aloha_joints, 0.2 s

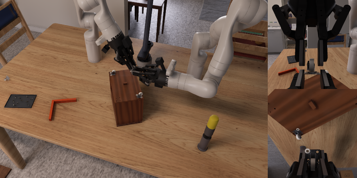R joints 16 15 -22 95 -23 51 -119, 405 48 326, 4 52 -85, -100 8 0, 21. L joints -23 42 -18 120 -71 80 -22, 406 85 290, -8 -99 -7, -100 8 0, 24. Camera 1150 309 967, -67 -22 -71, -32 95 1
[-0.395, 0.735, -0.320, 2.094, -1.247, 1.392, -0.385, 0.28, 0.275, 0.265, -0.386, 1.664, -0.400, 0.894, -2.084, 0.24]

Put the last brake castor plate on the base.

[-0.395, 0.735, -0.320, 2.094, -1.247, 1.392, -0.386, 0.17, 0.274, 0.264, -0.387, 1.665, -0.400, 0.895, -2.082, 0.08]
